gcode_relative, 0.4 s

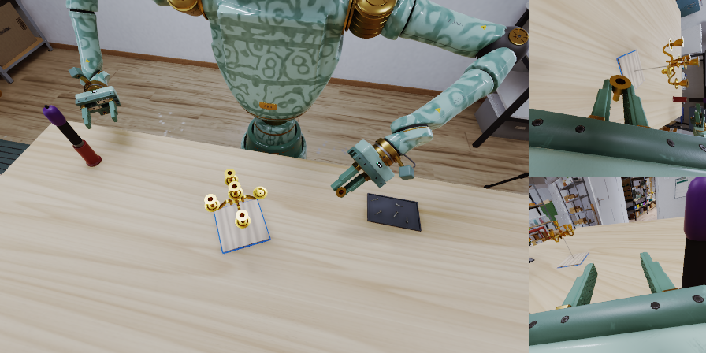R 368 -464 153, 81 59 -3, 59 -81 0, 62. L 453 243 142, 54 -62 -57, -17 -74 65, 17. Base. Camera 827 130 690, -56 -12 -82, -21 98 0

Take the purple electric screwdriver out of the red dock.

T1 G91 G1 X-17.0 Y-80.0 Z-3.1 A0.8 B-1.2 C-4.3 S62.2
T2 G91 G1 X16.7 Y-77.1 Z19.3 A9.2 B-24.5 C-14.5 S15.4
